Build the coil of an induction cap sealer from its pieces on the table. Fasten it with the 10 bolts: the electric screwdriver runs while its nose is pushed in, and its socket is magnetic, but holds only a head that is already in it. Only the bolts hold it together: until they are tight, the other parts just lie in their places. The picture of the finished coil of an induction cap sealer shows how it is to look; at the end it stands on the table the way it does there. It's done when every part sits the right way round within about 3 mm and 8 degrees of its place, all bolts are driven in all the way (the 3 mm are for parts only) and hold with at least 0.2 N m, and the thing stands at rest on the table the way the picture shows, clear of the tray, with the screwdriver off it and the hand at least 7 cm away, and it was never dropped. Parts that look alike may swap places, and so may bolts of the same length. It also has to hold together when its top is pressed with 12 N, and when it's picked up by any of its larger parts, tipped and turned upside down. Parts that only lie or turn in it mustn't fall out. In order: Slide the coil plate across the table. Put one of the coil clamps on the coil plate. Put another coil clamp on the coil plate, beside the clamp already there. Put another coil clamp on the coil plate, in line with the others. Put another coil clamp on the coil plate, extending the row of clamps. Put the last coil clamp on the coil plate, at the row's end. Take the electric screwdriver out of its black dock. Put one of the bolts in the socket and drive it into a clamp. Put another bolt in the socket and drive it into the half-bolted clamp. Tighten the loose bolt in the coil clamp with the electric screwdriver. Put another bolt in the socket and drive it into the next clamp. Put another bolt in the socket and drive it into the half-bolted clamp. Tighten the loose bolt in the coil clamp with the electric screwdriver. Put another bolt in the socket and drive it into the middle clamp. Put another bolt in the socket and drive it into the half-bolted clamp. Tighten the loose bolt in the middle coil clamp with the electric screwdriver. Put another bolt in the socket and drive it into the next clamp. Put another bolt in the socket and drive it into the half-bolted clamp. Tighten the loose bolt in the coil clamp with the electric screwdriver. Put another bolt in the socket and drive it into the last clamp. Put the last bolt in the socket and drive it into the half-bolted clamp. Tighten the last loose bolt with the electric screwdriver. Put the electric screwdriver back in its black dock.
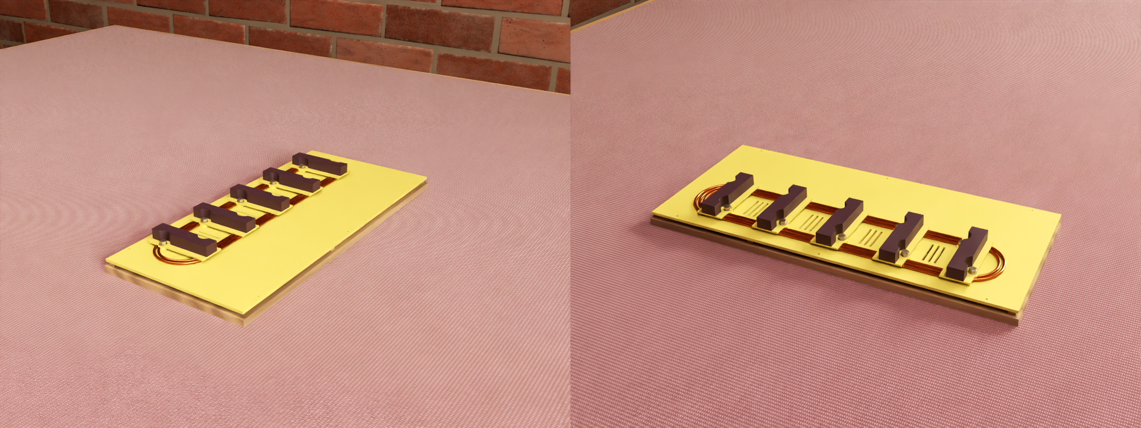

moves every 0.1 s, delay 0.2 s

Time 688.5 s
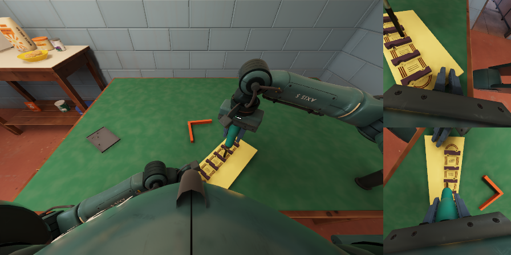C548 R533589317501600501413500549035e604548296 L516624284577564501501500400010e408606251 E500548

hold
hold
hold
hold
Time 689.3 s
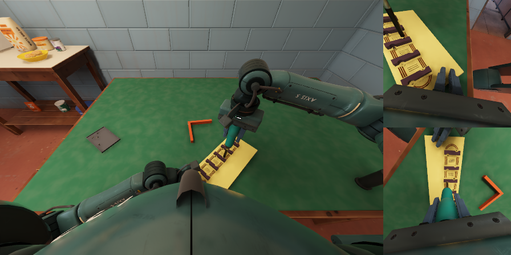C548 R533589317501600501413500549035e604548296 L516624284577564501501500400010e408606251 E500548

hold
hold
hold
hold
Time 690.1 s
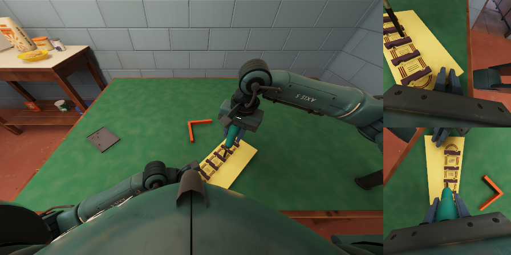C548 R533589317501600501413500549035e604548296 L516624284577564501501500400010e408606251 E500548

hold
hold
hold
hold
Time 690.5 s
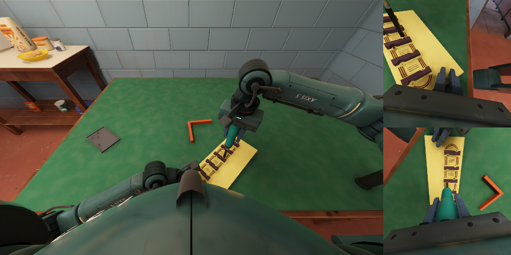C548 R533589317501600501413500549035e604548296 L516624284577564501501500400010e408606251 E500548

hold
hold
hold
hold
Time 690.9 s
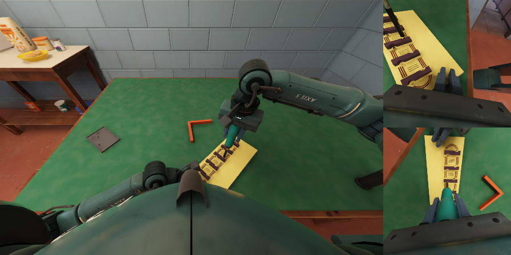C548 R533589317501600501413500549035e604548296 L516624284577563501501500400010e408606251 E500548

hold
hold
hold
hold
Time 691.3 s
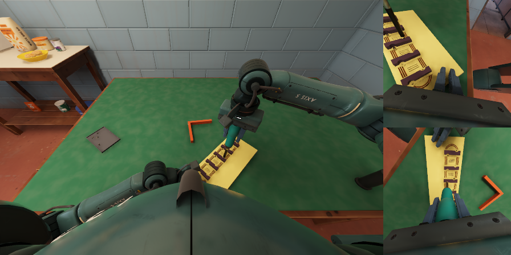C548 R533589317501600501413500549035e604548296 L516624284577563501501500400010e408606251 E500548

hold
hold
hold
hold
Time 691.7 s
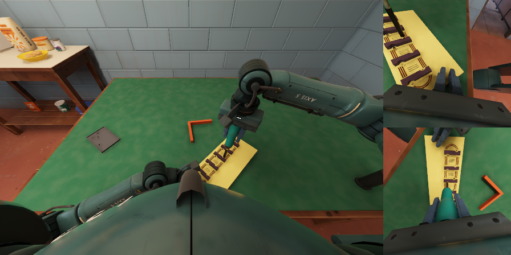C548 R533589317501600501413500549035e604548296 L516624284577563501501500400010e408606251 E500548

hold
R500500500
R500501500
R500503500
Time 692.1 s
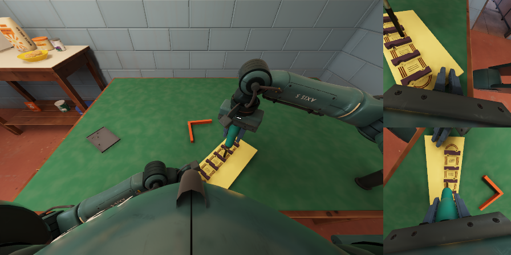C548 R533589317501600501413500549035e604548296 L516624284577563501501500400010e408606251 E500548

R500505500
R500506499
R500507500
R500508500 L500504500
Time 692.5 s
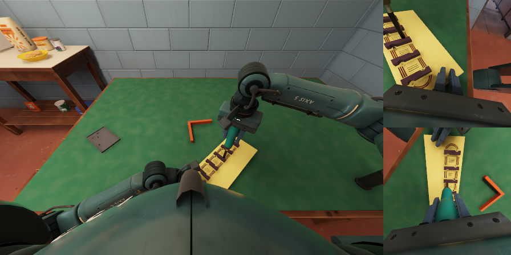C548 R533591317501600501413500549035e604548296 L516624284577563501501500400010e408606251 E500548

R500507500
L500503500
hold
R500504500
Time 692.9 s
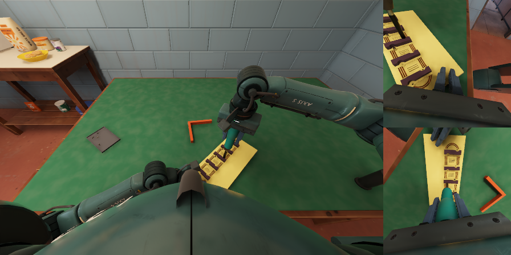C548 R533593317501600501413500549035e604549296 L517624284577563501501500400010e408606252 E500548

R500505500
hold
hold
R500505500
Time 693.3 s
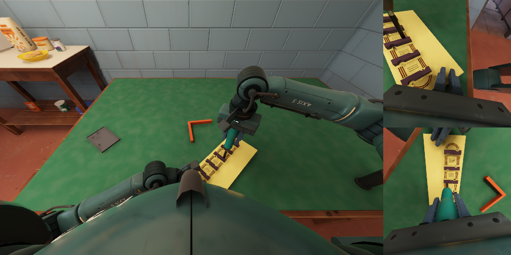C548 R533593317501600501413500549035e604549296 L517624284577563501501500400010e408606252 E500548

hold
hold
R500505500
hold
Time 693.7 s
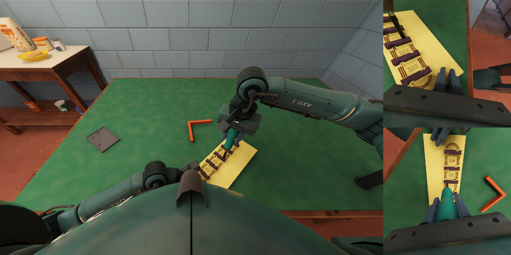C548 R533593317501600501413500549035e604550296 L517624284577563501501500400010e408606252 E500548

hold
R500505500
hold
R500506500
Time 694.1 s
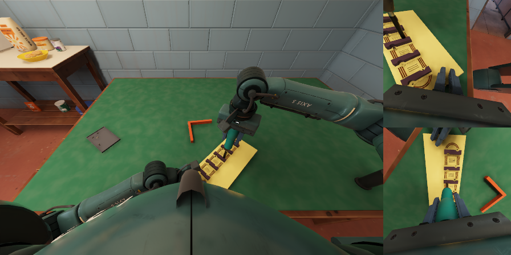C548 R533593317501600501413500549035e604550296 L517624284577564501501500400010e408606252 E500548

hold
R500505500
hold
hold
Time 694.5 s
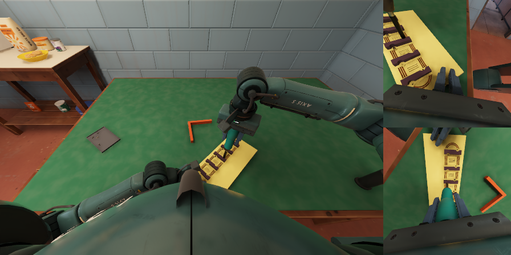C548 R533593317501600501413500549035e604550296 L517624284577564501501500400010e408606252 E500548

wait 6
Re498515498
hold
L500504500
hold
R500503500
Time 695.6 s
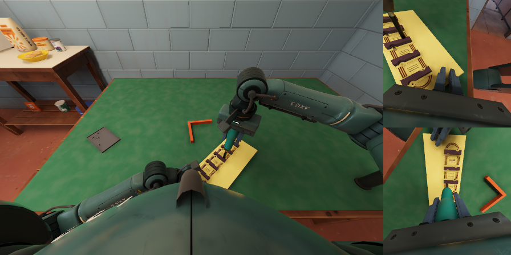C548 R538592317501600501414500550035e609551294 L522623284577564500500500400010e413604253 E500548

R500496500e502491501
R500486500e502482502
R500478500e502477502
R500472500e501473503
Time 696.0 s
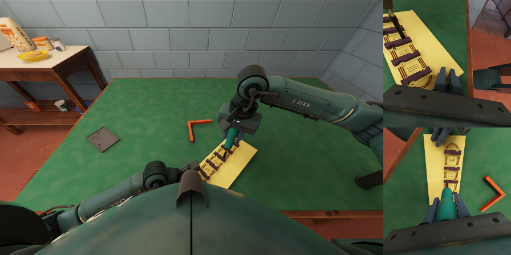C548 R533592317501600501413500549035e604551295 L517624284577563501501500400010e408606252 E500548

R500477500
R500485501 L498502499
R500492501 L494495499
L489487500
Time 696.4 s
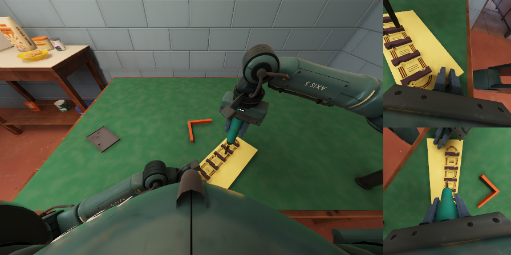C548 R533581317501600501413500549035e604542296 L517624284577563501501500400010e408606252 E500548

L483479502499500501500
L477479504498499502500
L469486510496496504500
L461494516494494506500
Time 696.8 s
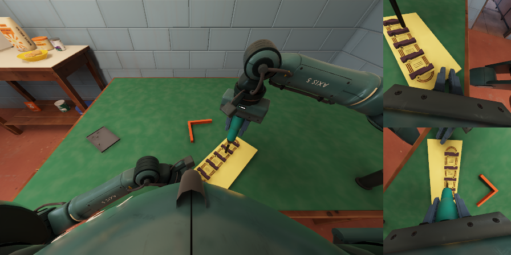C548 R533580317501600501413500549035e604541296 L511617284576565500501499400010e404603253 E500548

L457500519492493508500
L456502521492492509500
L455503522492492509500
L454503521492492509500
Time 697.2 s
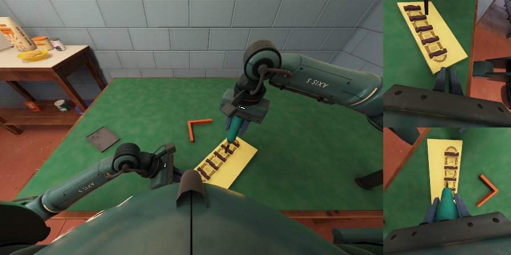C548 R533581317501600501413500549035e604541296 L494615291570572500511490401010e394595254 E500548

L455503521493491509500
L454502522493490510500
L455502522493490509500
L455503522494490509500
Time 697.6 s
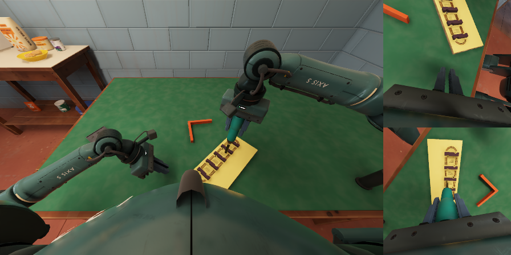C548 R533581317501600501413500549035e604541296 L474616300559580500526481405010e384586254 E500548

L454503522494490509500
L454503521494490509500
L455503521495490509500
L454502522495490510500
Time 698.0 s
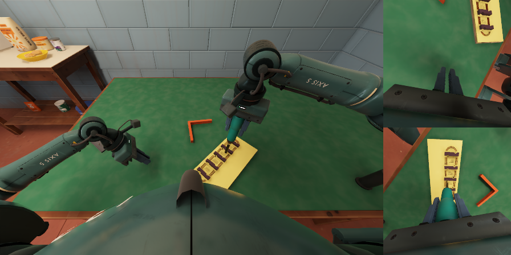C548 R533581317501600501413500549035e604541296 L454617309548588500543476413010e378577253 E500548

L455502521495490510500
L455502521496489509500
L454503521496489509500
L454503521497489510500
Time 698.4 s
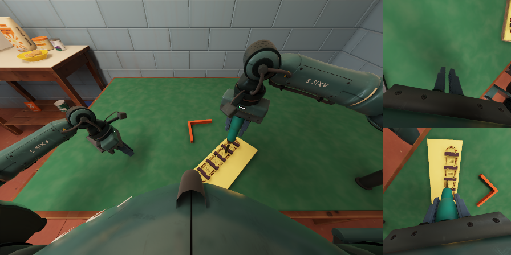C548 R533581317501600501413500549035e604541296 L434618318536593499559477422010e376572254 E500548

L454502521497489510500
L453501521497488509500
L454501521498489509500
L454502521498489510500
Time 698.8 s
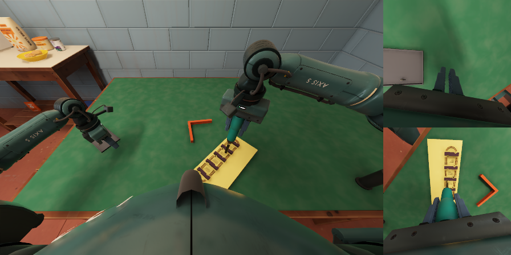C548 R533581317501600501413500549035e604541296 L414618328523597499574482435010e375569257 E500548

L454502521499488510500
L455501521499488509500
L459501519500490508500
L465503517500492508500
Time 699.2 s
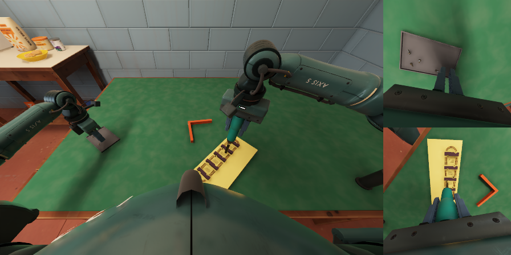C548 R533581317501600501413500549035e604541296 L393619336510600499586491450010e376568262 E500548

L475508512500494506500
L487513507500496503500
L494514503
L498511502501500501500
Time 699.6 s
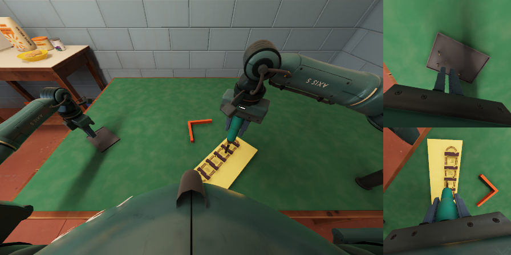C548 R533581317501600501413500549035e604541296 L380622342501600498592498460010e379567268 E500548

L500507500
hold
hold
hold
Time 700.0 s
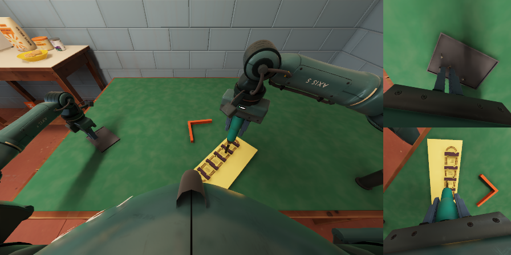C548 R533581317501600501413500549035e604541296 L379626343500600499592499460010e380568269 E500548

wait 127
L500500500500500500497
L500501500500499500500
L501502499
L501503499500499500506
L500504499
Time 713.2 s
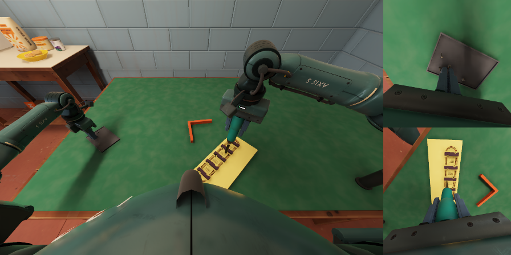C548 R533581317501600501413500549035e604541296 L379626343500600499592500461004e380569268 E500548

L500504500
L500503500
L500502500
L500502500500500500497
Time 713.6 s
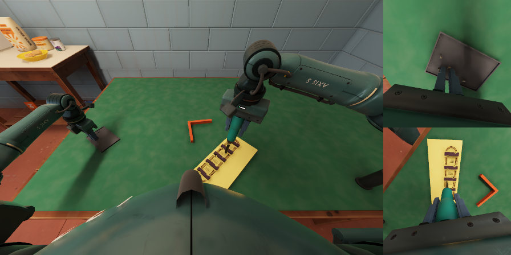C548 R533581317501600501413500549035e604541296 L379628343500600499592500462009e380569268 E500548

hold
hold
hold
hold
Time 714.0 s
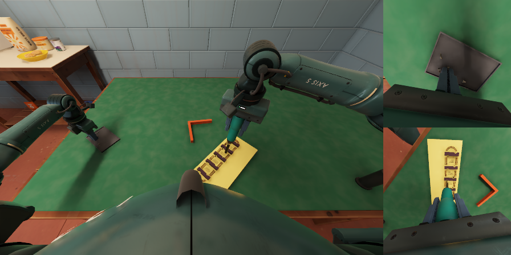C548 R533581317501600501413500549035e604541296 L379628343500600499592500462003e380569268 E500548

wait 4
Le498492500
hold
hold
R499499500 L500500500
R493496500 L501493499
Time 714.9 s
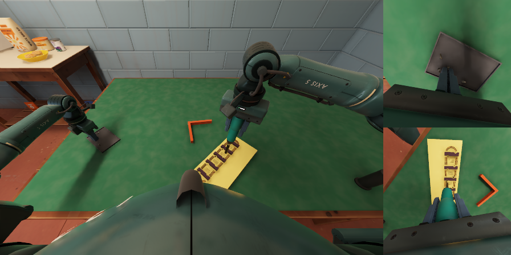C548 R538580317501600501414500550035e609539295 L385627345500600499592500461003e384566270 E500548

R485493500 L502485499
R476489501e481485514 L509481498500503497500
R469487502e474479516 L518482496500506493500e496496495
R463485502500500501500 L531488491501510488500
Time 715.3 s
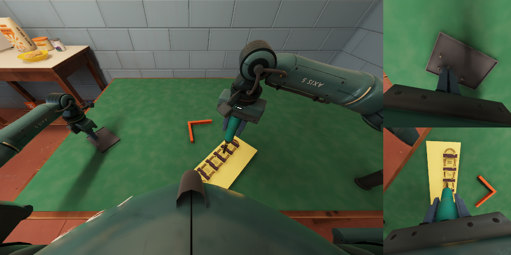C548 R535578316501600501414500550035e606539297 L386624344500600499592500460003e384565270 E500548

R459484501 L544493488502513483500
R460483501e463484515 L550494487503515481500
R463485500e467477510 L550496487504515480500
R468487500 L551496487505515480500
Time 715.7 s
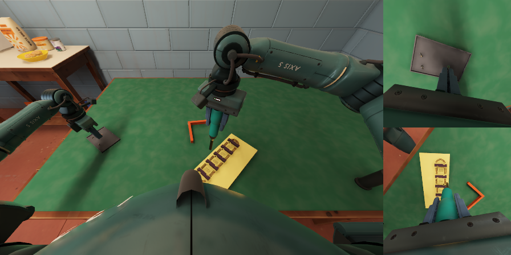C548 R515574317500600500413500549035e588534306 L393620339517599500585486449003e377566264 E500548

R474488500 L551495488506515480500
R482491501 L552495488507514480500
R488494501 L550495488508513480500
R494497500 L550494488509513480500
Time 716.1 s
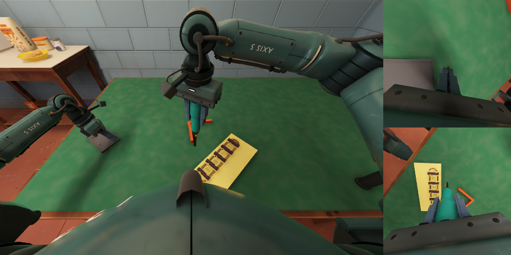C548 R501568317500600501413500549035e575526309 L415618334544590500564469430003e377569260 E500548

L551493488510513480500
L550493488511512480500
L549493487511510480500
L549492488512509480500
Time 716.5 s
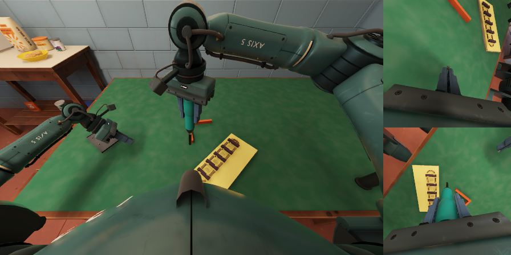C548 R497567317500600501413500549035e571525310 L437615329568573500539464415003e378575257 E500548

L549492488513509481500
L548492488514508481500e521528491
L548493488514506481500
L548494489514505481500
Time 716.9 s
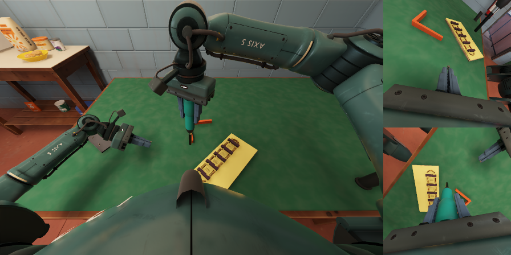C548 R497567317500600501413500549035e571525310 L458612324586551500516474405003e383584254 E500548

L546494489513504482500
L543496491511503486500
L539499493508502491500
L534501496504501495500
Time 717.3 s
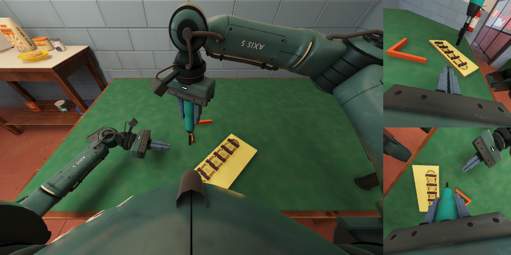C548 R503566318500600501414500550035e577524309 L484608320597525500502492400003e399595252 E500548

L530503498
L523503499501500499500
L515502500
L507501500
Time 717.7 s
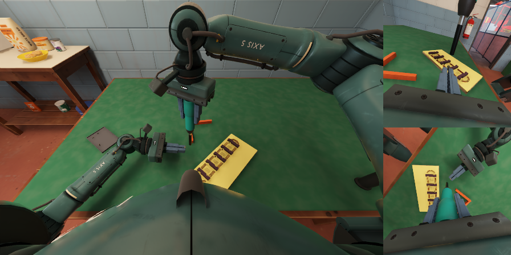C548 R503566318500600501414500550035e577524309 L499608318599516499499499400003e408601253 E500548

hold
hold
hold
hold
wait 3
